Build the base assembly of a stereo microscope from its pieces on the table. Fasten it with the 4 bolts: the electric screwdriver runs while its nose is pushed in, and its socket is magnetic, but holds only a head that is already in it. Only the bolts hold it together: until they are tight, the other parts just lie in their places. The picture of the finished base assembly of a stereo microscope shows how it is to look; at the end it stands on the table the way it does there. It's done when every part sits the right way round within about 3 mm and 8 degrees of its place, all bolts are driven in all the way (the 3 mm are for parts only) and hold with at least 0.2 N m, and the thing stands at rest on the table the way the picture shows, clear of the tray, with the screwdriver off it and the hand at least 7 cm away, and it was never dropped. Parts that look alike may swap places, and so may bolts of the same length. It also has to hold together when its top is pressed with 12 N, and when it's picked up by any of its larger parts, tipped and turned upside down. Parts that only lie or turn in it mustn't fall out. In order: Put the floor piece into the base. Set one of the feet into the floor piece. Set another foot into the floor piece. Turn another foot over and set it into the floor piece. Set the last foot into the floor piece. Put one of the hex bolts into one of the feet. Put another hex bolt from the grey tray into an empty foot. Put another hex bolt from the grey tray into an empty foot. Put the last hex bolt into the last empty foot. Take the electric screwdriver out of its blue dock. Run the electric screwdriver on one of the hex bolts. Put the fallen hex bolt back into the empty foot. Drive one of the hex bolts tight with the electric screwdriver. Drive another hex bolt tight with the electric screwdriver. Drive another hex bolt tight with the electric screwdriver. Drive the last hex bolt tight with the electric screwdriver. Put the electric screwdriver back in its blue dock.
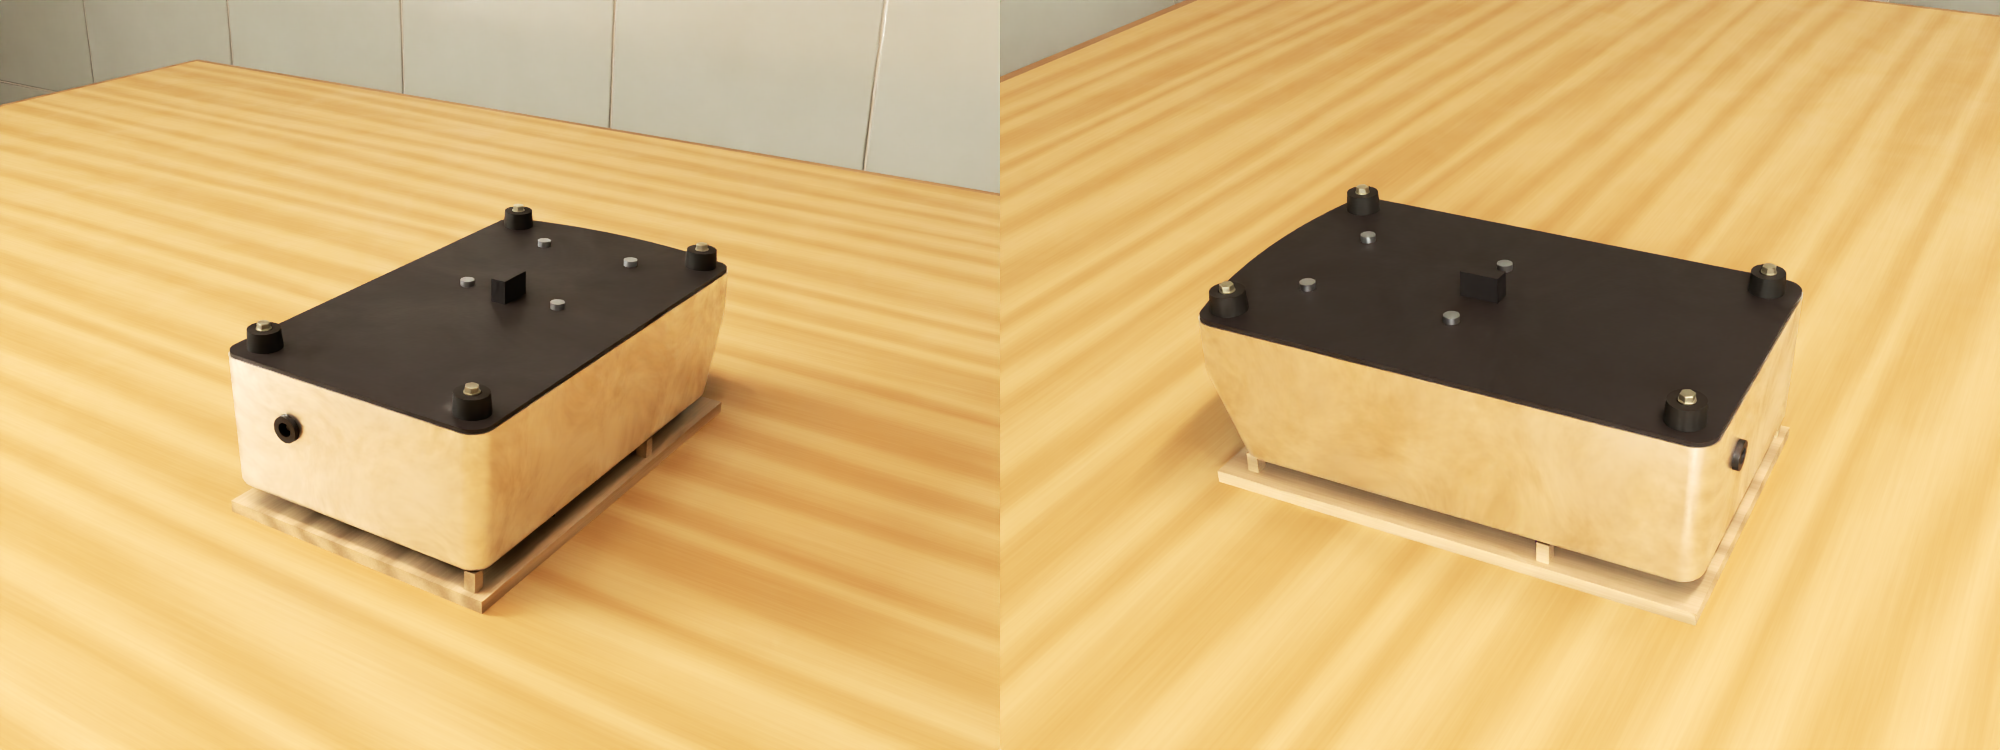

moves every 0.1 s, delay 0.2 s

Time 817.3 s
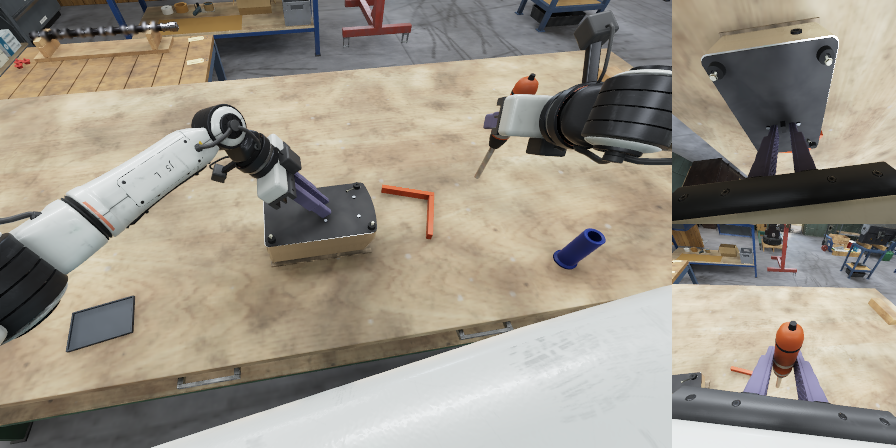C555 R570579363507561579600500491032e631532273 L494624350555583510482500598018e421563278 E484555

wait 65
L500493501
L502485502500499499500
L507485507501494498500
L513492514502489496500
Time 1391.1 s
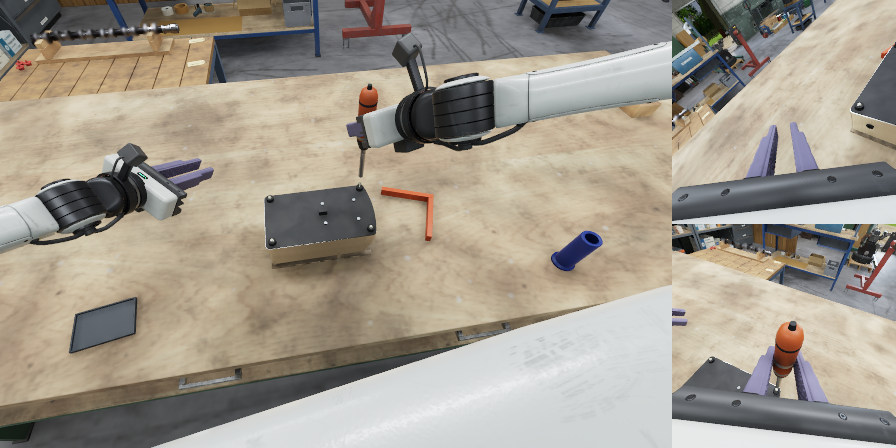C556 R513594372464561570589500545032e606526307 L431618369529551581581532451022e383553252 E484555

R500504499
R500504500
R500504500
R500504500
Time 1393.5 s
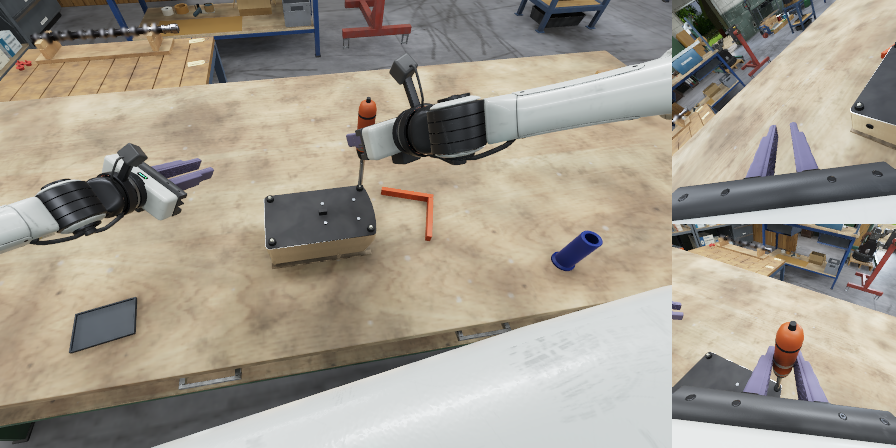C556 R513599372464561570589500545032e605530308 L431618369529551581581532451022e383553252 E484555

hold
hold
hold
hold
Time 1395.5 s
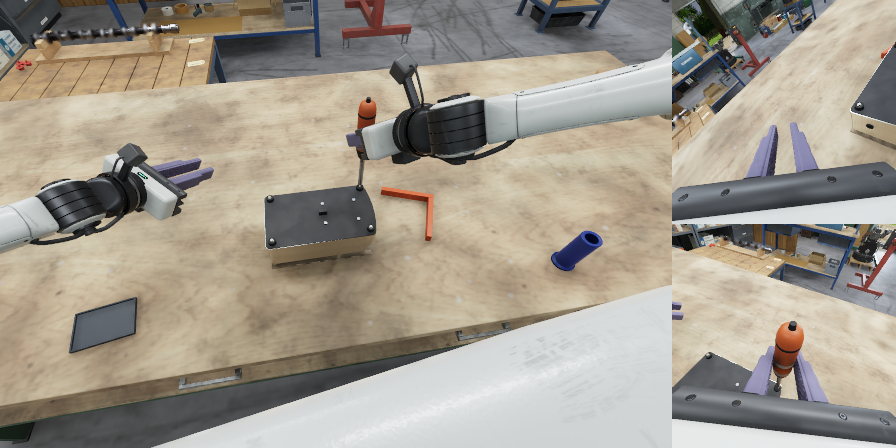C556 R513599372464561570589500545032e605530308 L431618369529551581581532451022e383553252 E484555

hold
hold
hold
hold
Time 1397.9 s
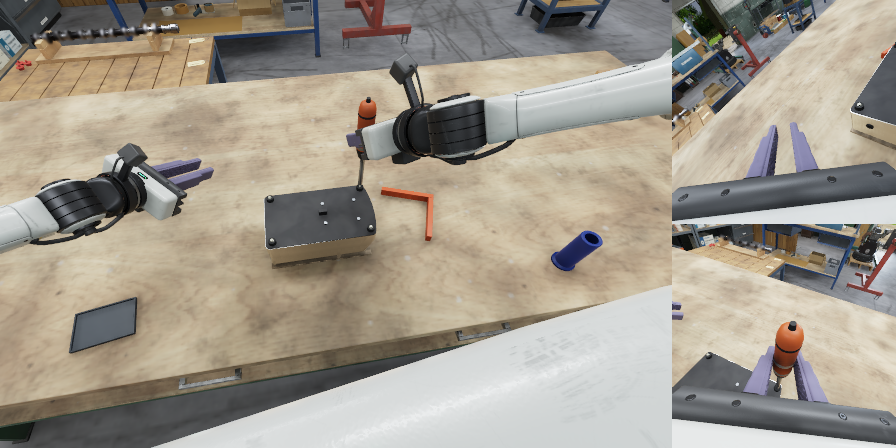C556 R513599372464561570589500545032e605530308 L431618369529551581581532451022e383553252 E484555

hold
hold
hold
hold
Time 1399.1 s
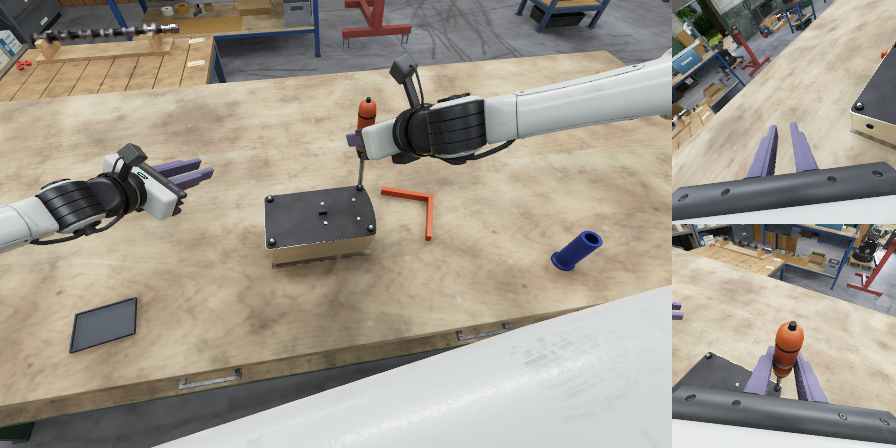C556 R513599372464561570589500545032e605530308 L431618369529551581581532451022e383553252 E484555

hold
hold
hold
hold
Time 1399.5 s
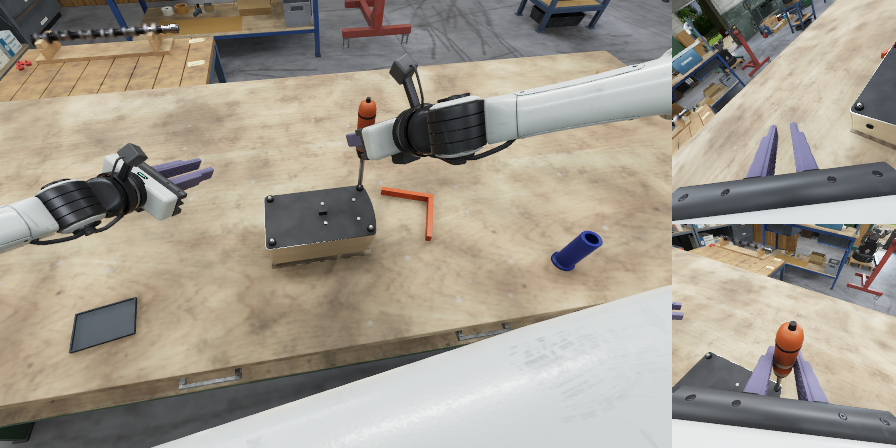C556 R513599372464561570589500545032e605530308 L431618369529551581581532451022e383553252 E484555

hold
hold
hold
hold
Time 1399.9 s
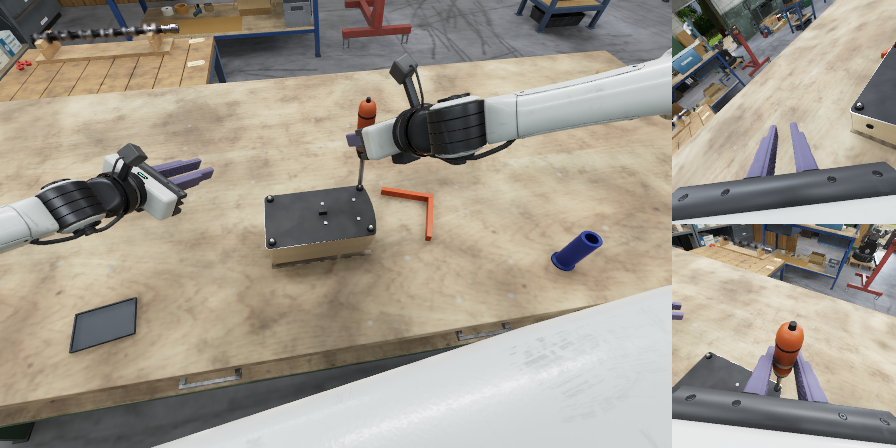C556 R513599372464561570589500545032e605530308 L431618369529551581581532451022e383553252 E484555

hold
hold
hold
hold
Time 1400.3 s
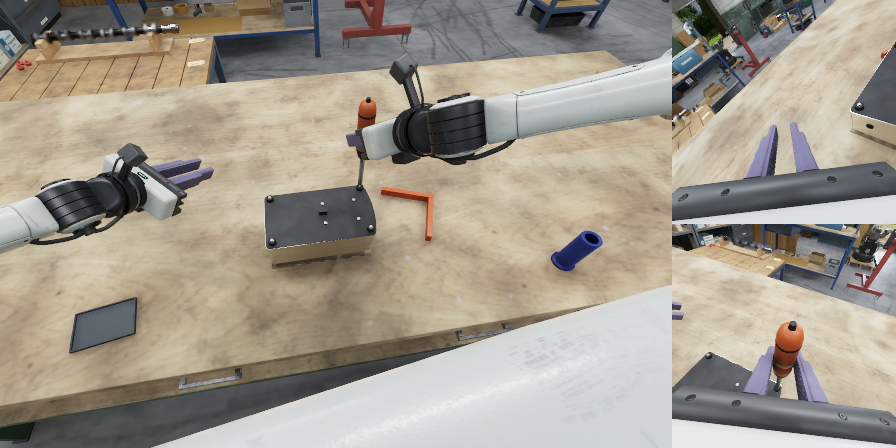C556 R513599372464561570589500545032e605530308 L431618369529551581581532451022e383553252 E484555

hold
hold
hold
hold
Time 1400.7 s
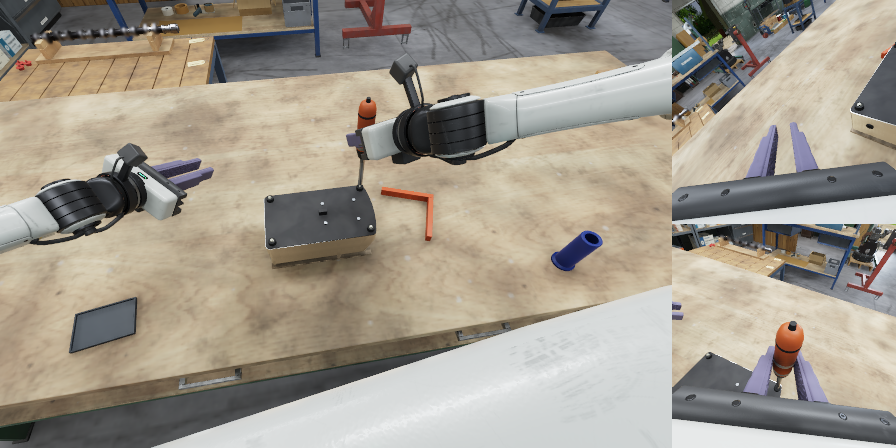C556 R513599372464561570589500545032e605530308 L431618369529551581581532451022e383553252 E484555

hold
hold
hold
hold
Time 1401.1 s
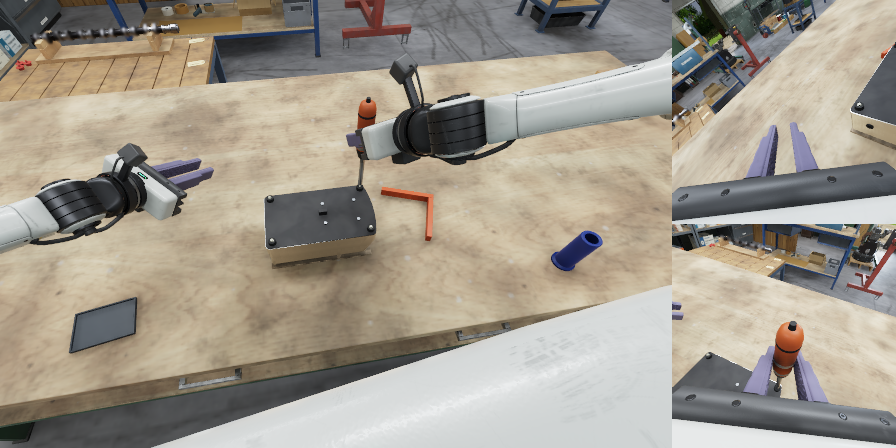C556 R513599372464561570589500545032e605530308 L431618369529551581581532451022e383553252 E484555

hold
hold
hold
hold
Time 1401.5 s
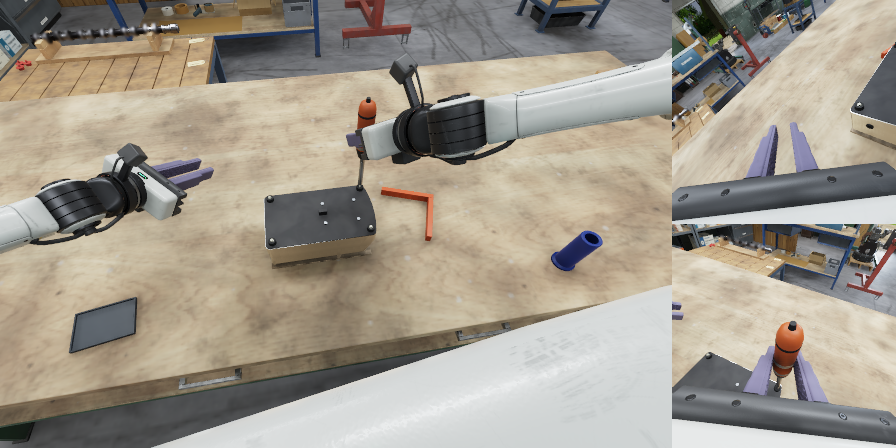C556 R513599372464561570589500545032e605530308 L431618369529551581581532451022e383553252 E484555

hold
hold
hold
hold
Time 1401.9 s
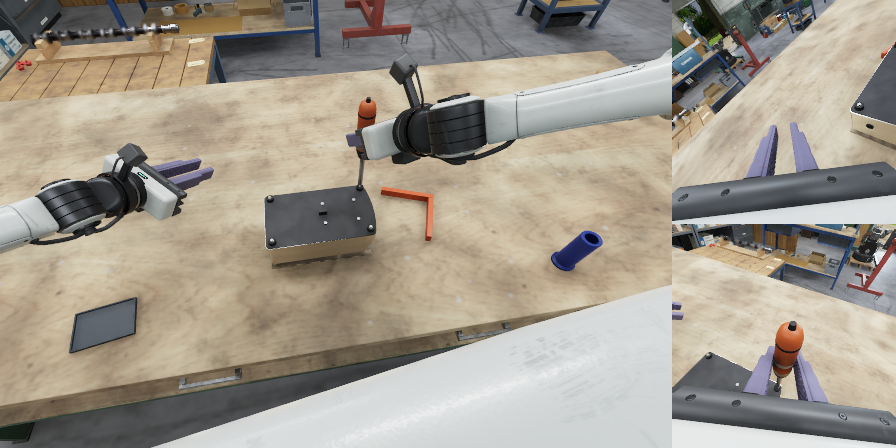C556 R513599372464561570589500545032e605530308 L431618369529551581581532451022e383553252 E484555

hold
hold
hold
hold
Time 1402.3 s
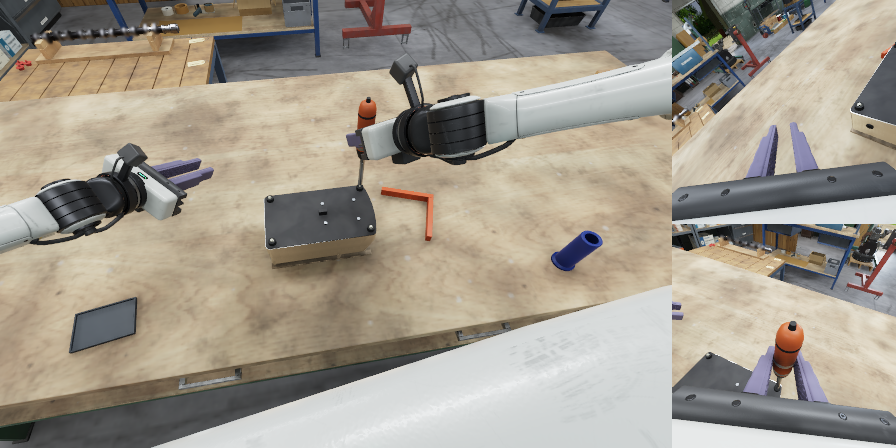C556 R513599372464561570589500545032e605530308 L431618369529551581581532451022e383553252 E484555

hold
hold
hold
hold
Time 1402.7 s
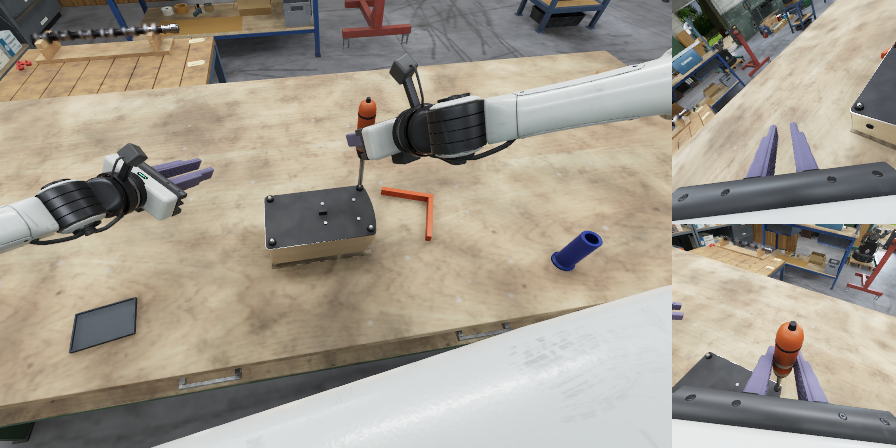C556 R513599372464561570589500545032e605530308 L431618369529551581581532451022e383553252 E484555

hold
hold
hold
hold
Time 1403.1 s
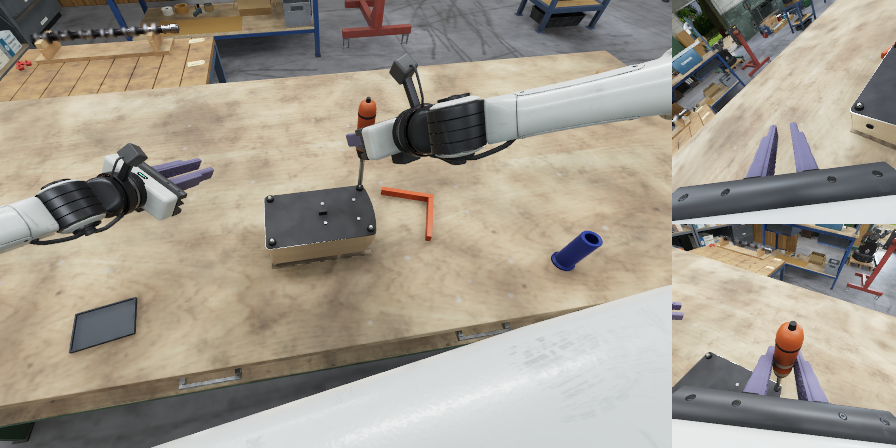C556 R513599372464561570589500545032e605530308 L431618369529551581581532451022e383553252 E484555

hold
hold
hold
hold
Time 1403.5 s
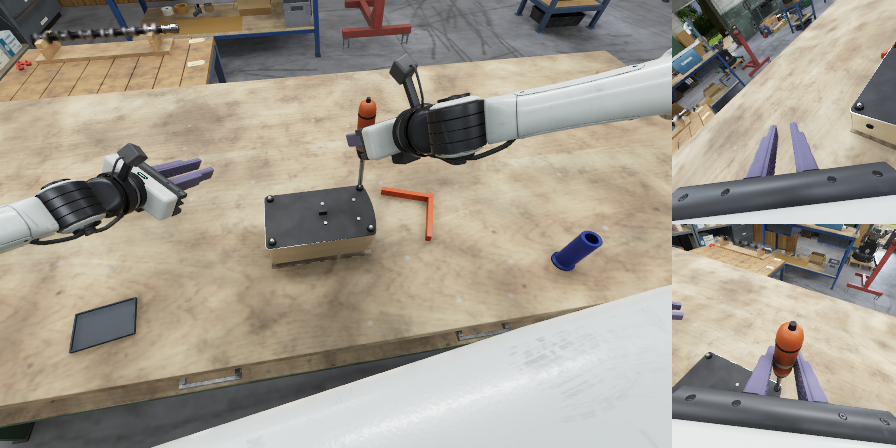C556 R513599372464561570589500545032e605530308 L431618369529551581581532451022e383553252 E484555

hold
hold
hold
hold
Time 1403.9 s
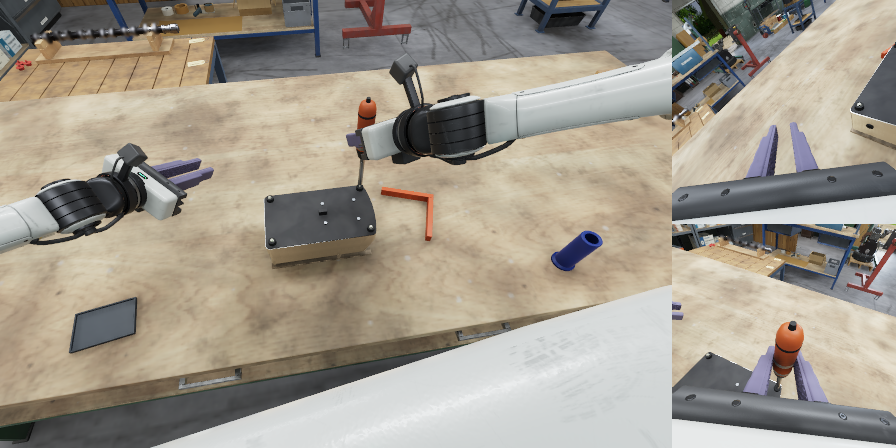C556 R513599372464561570589500545032e605530308 L431618369529551581581532451022e383553252 E484555

hold
hold
hold
hold
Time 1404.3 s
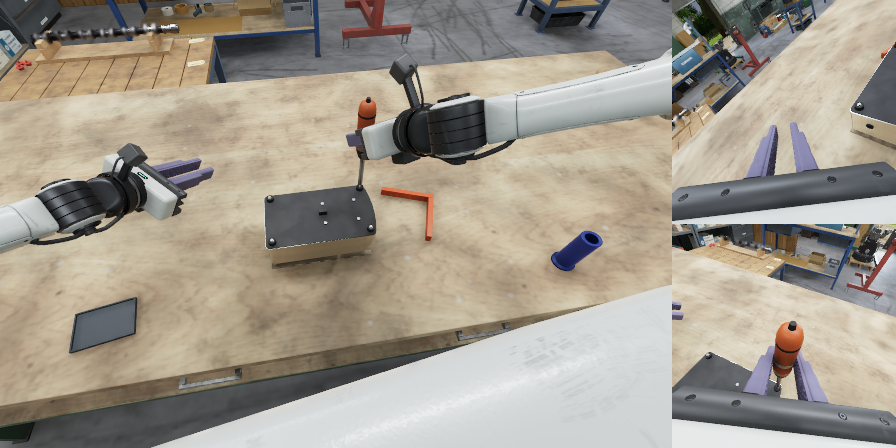C556 R513599372464561570589500545032e605530308 L431618369529551581581532451022e383553252 E484555

hold
hold
hold
hold
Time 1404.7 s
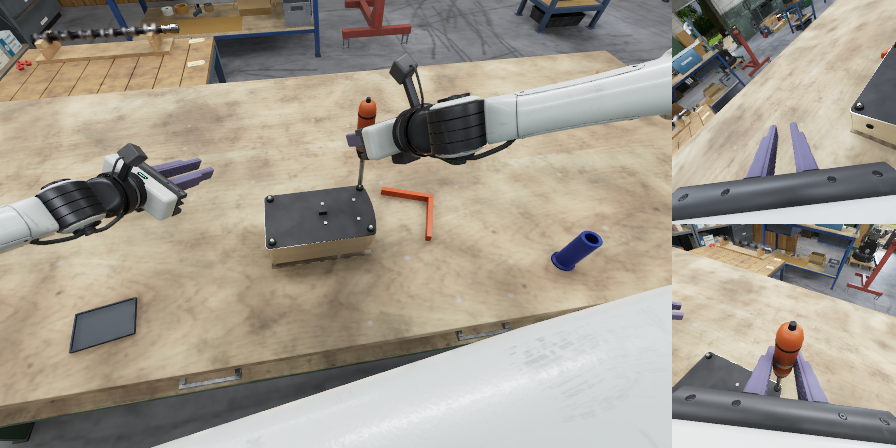C556 R513599372464561570589500545032e605530308 L431618369529551581581532451022e383553252 E484555

hold
hold
hold
hold
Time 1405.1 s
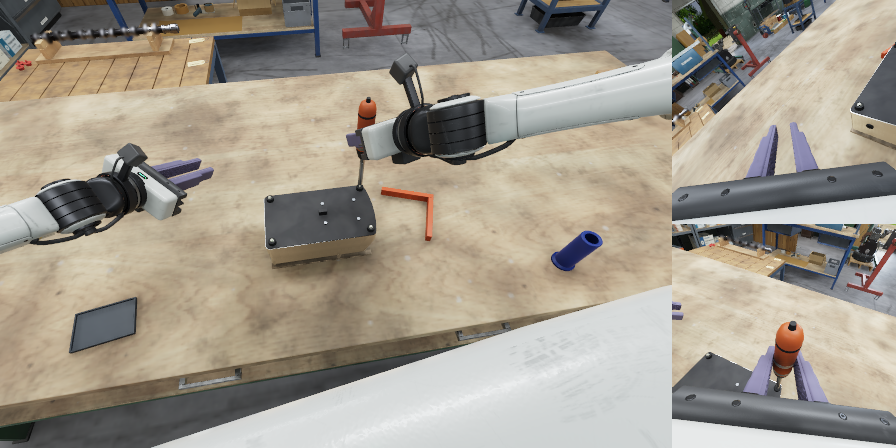C556 R513599372464561570589500545032e605530308 L431618369529551581581532451022e383553252 E484555

hold
hold
hold
hold
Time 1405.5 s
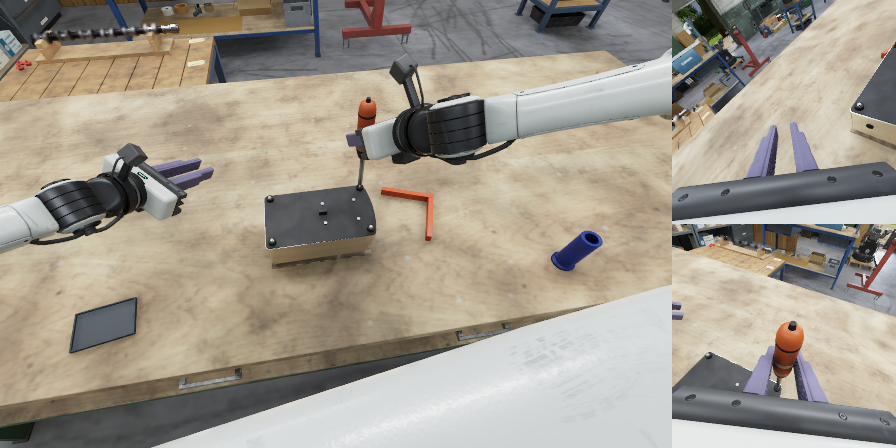C556 R513599372464561570589500545032e605530308 L431618369529551581581532451022e383553252 E484555

hold
hold
hold
hold
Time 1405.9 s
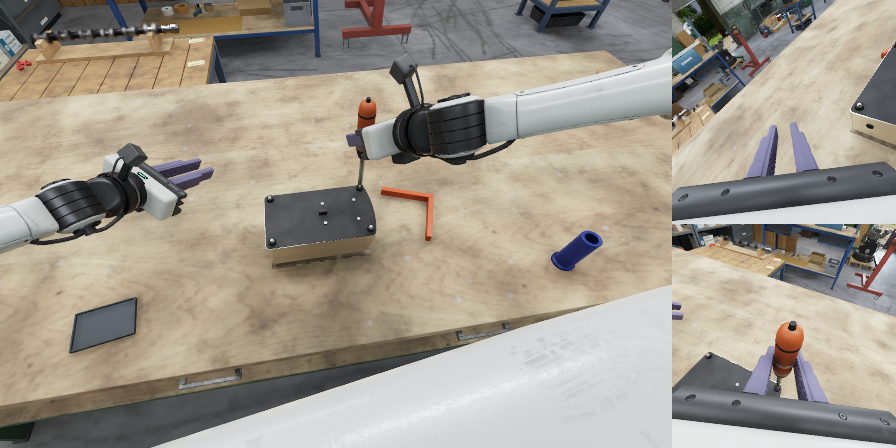C556 R513599372464561570589500545032e605530308 L431618369529551581581532451022e383553252 E484555

hold
hold
hold
hold
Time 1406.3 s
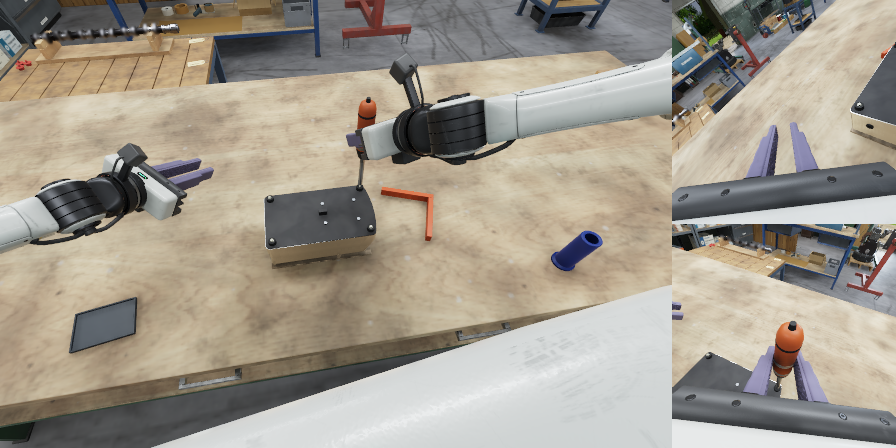C556 R513599372464561570589500545032e605530308 L431618369529551581581532451022e383553252 E484555

hold
hold
hold
hold
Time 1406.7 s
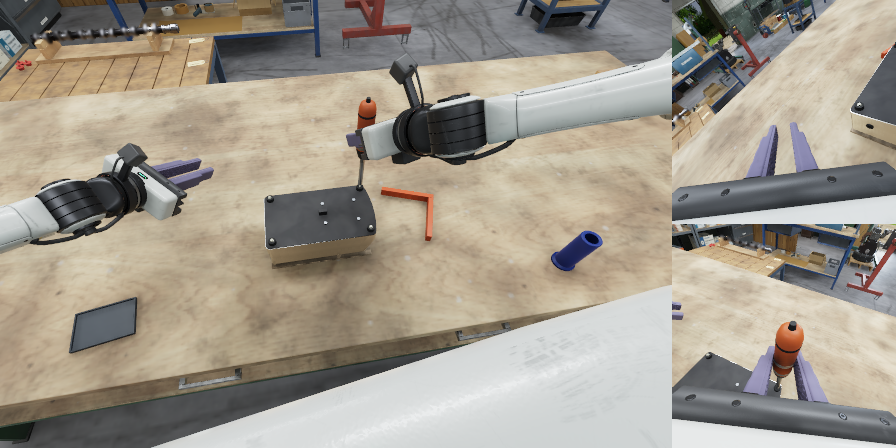C556 R513599372464561570589500545032e605530308 L431618369529551581581532451022e383553252 E484555

hold
hold
hold
hold
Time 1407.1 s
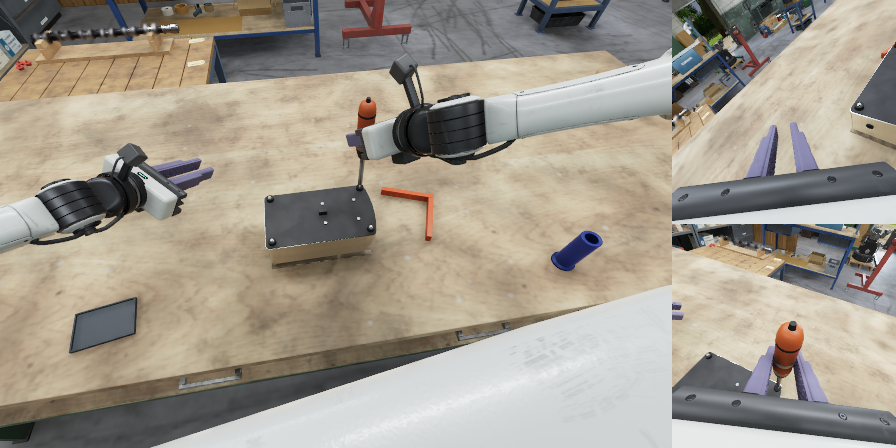C556 R513599372464561570589500545032e605530308 L431618369529551581581532451022e383553252 E484555

hold
hold
hold
hold
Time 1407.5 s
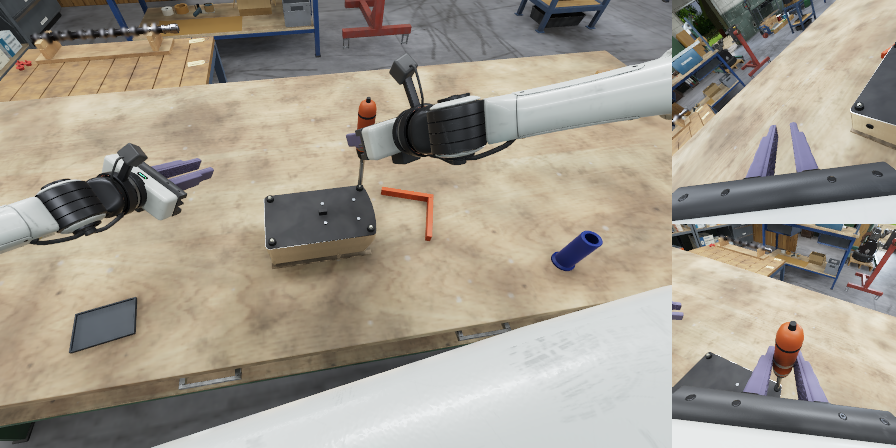C556 R513599372464561570589500545032e605530308 L431618369529551581581532451022e383553252 E484555

hold
hold
hold
hold
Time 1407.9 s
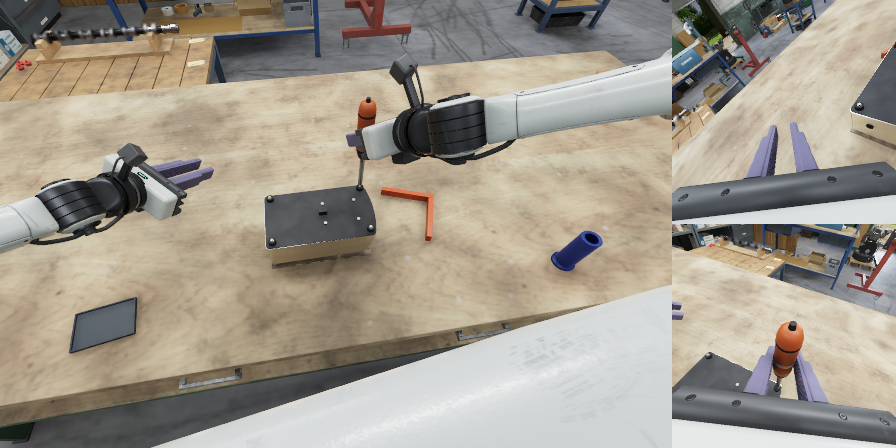C556 R513599372464561570589500545032e605530308 L431618369529551581581532451022e383553252 E484555

hold
hold
hold
R500500500
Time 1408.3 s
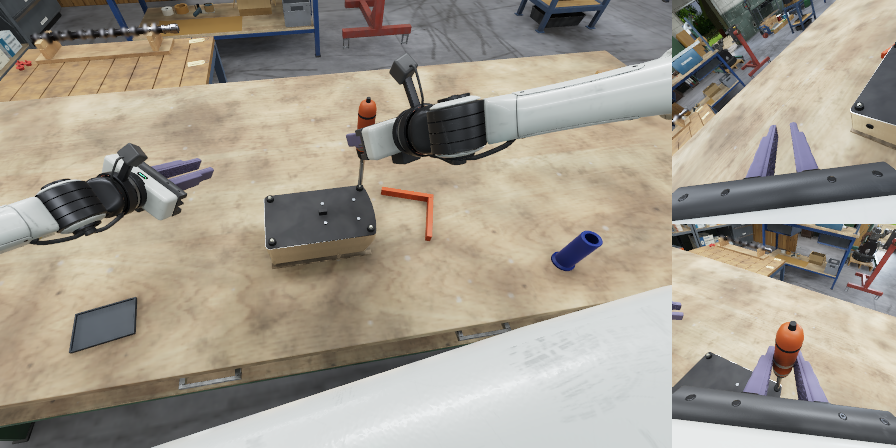C556 R513599372464561570589500545032e605530308 L431618369529551581581532451022e383553252 E484555

R500502500
R500505500
R501506499
R501506499
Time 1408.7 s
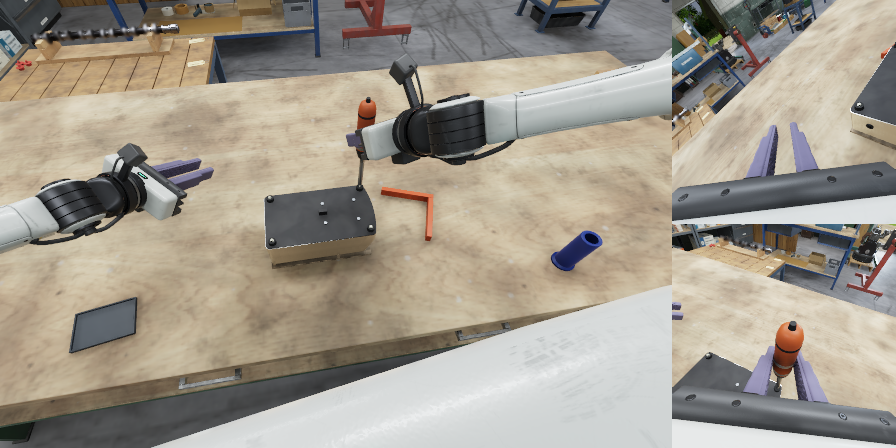C556 R513599372464561570589500546032e605530308 L431618369529551581581532451022e383553252 E484555

hold
R501506500
hold
hold
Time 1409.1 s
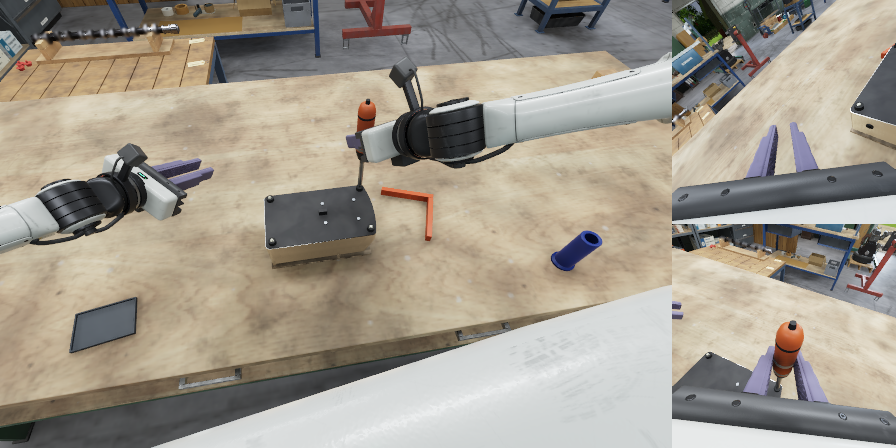C556 R513600372464561571589500546032e605531309 L431618369529551581581532451022e383553252 E484555

R501506500
hold
hold
hold
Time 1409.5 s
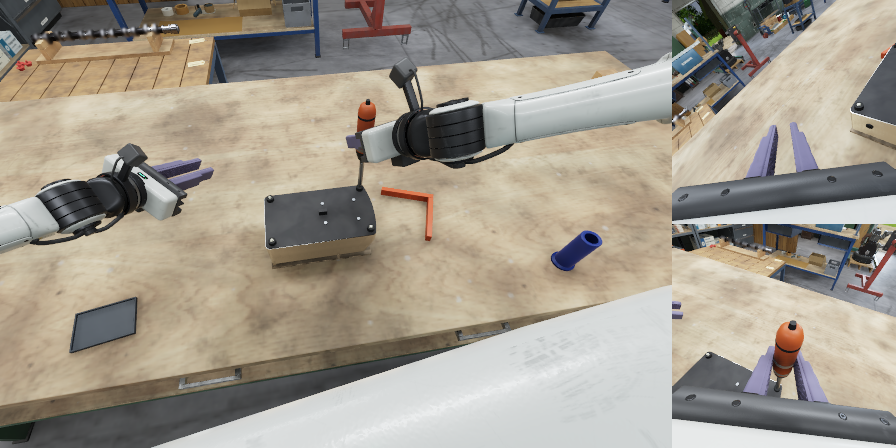C556 R513600372464561571589500546032e605531309 L431618369529551581581532451022e383553252 E484555

R501506500
hold
hold
Re514556488
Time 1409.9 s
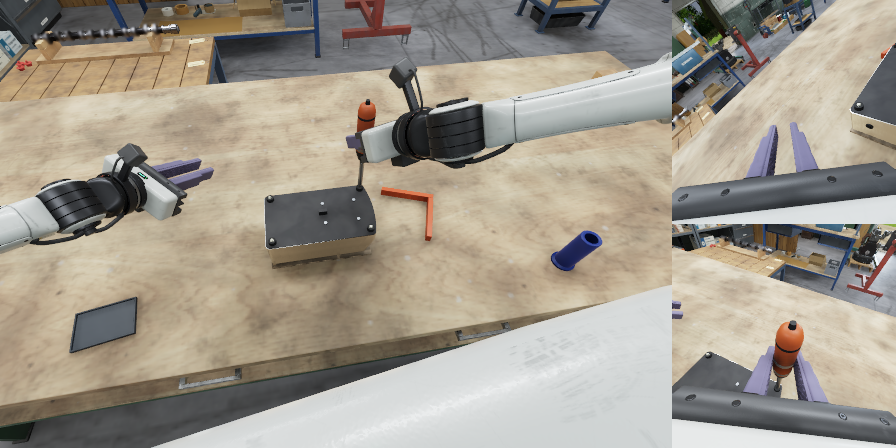C556 R513600372463561571589500546032e605531309 L431618369529551581581532451022e383553252 E484555

R501506500
hold
hold
hold
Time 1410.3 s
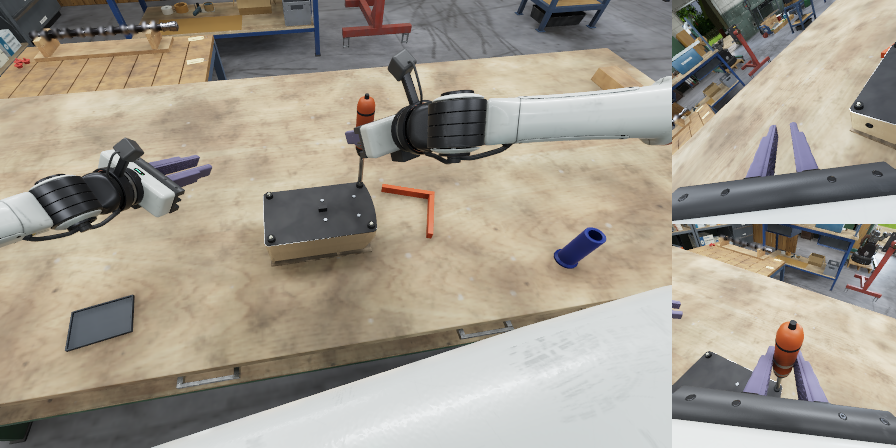C555 R514598369464561571589500545032e609541303 L431617366529551581581532451022e383552249 E484555

hold
R501508500
hold
hold
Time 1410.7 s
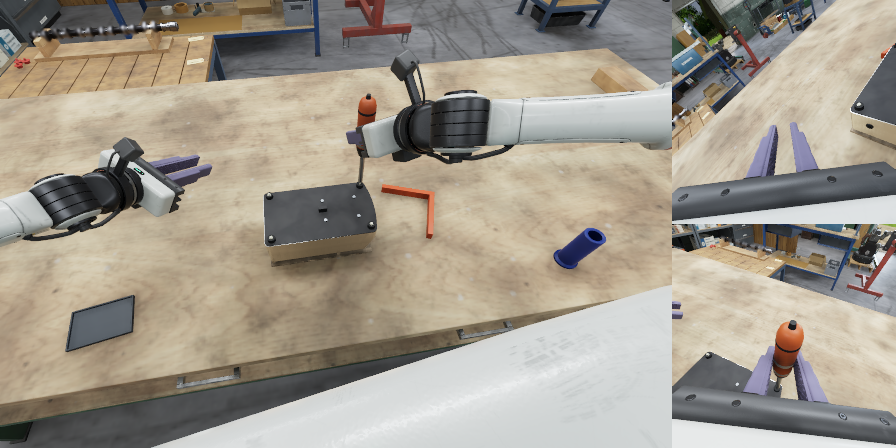C555 R510593373464561571589500545032e606538306 L428611370529551581581532451022e380546253 E484555

R501508500
hold
hold
hold
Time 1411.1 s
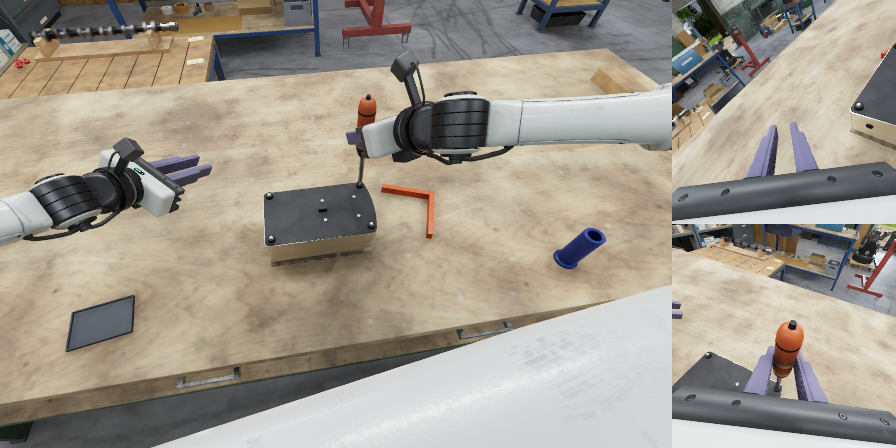C555 R510594373464561571589500545032e606538306 L428611370529551581581532451022e380546253 E484555

R501508500
hold
hold
hold
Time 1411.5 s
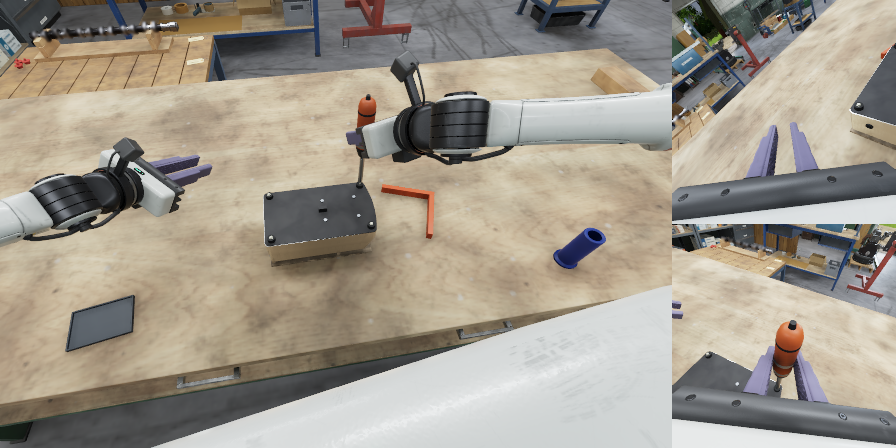C555 R510594373463560571589500546032e606538306 L428611370529551581581532451022e380546253 E484555

R501508500499500499500
R501508500
hold
R501508500
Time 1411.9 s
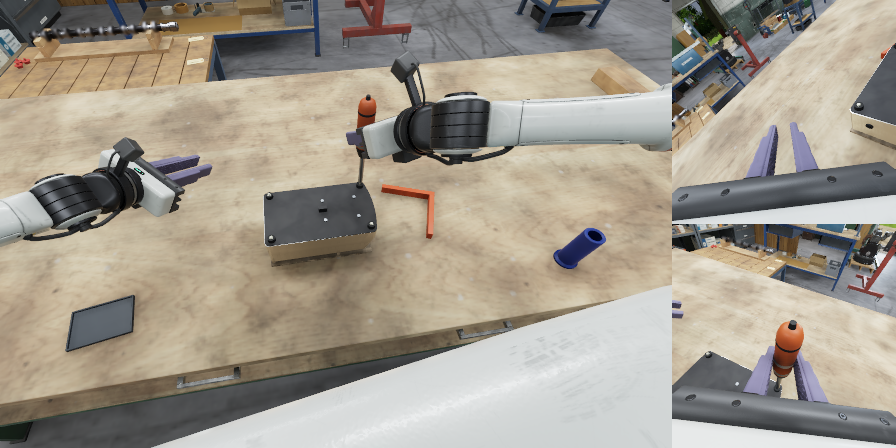C555 R510594373463560571589500546032e606538306 L428611370529551581581532451022e380546253 E484555

hold
hold
R501508500
hold
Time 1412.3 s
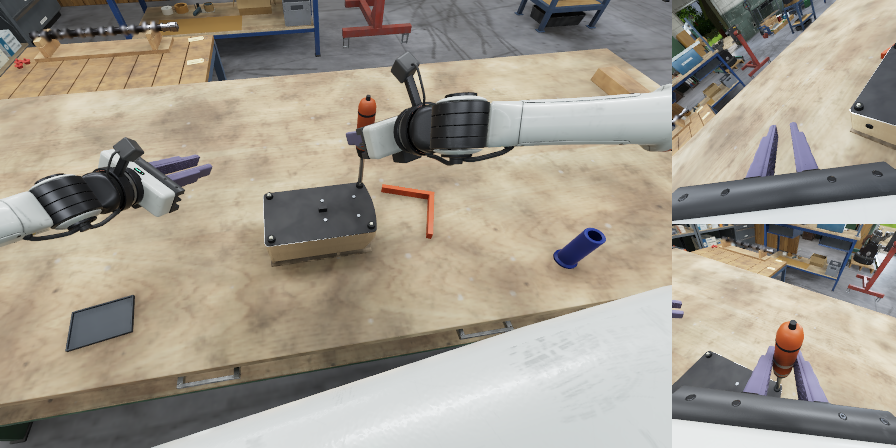C555 R510594373463560571589500546032e606538306 L428611370529551581581532451022e380546253 E484555

hold
R501509500
hold
hold
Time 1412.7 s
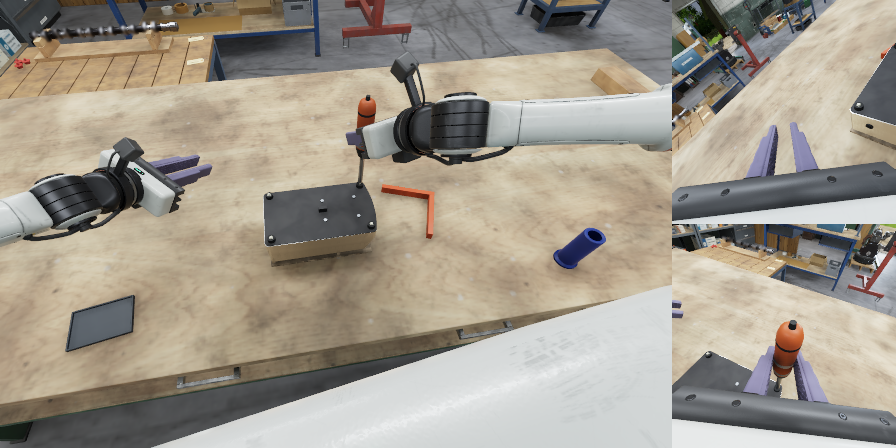C555 R510594373463560571589500546032e606538306 L428611370529551581581532451022e380546253 E484555

hold
hold
hold
hold
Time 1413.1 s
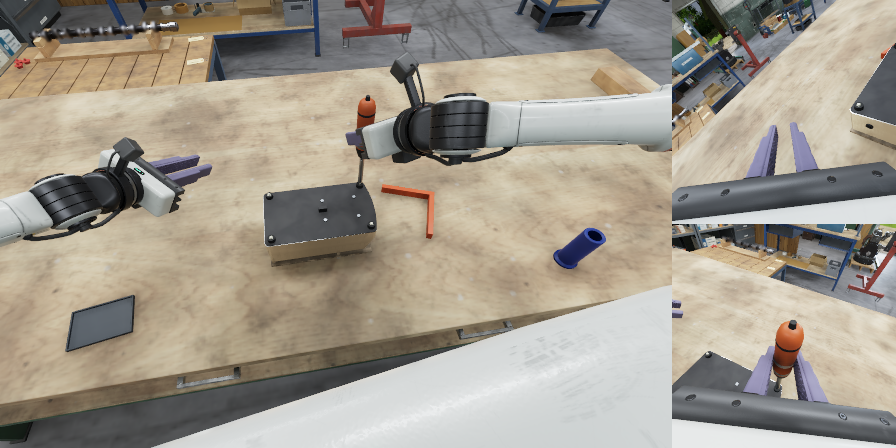C555 R510594373463560571589500546032e606538306 L428611370529551581581532451022e380546253 E484555

hold
hold
hold
R502508499
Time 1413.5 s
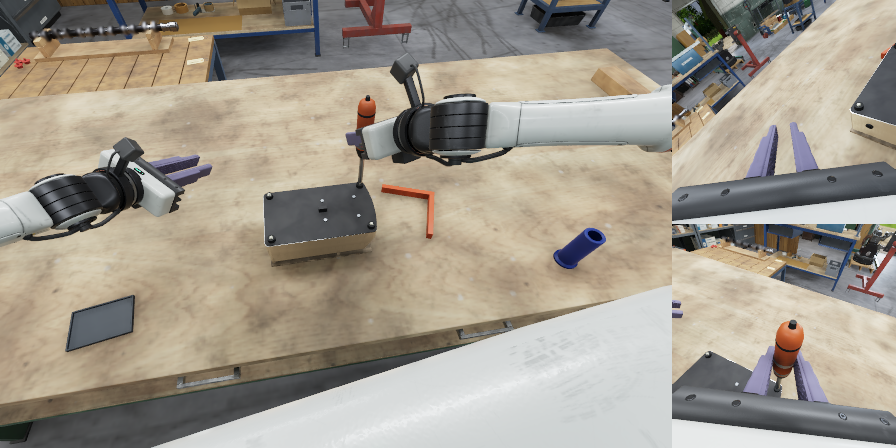C555 R510594373463560571589500546032e606538306 L428611370529551581581532451022e380546253 E484555

hold
hold
R501509499
hold
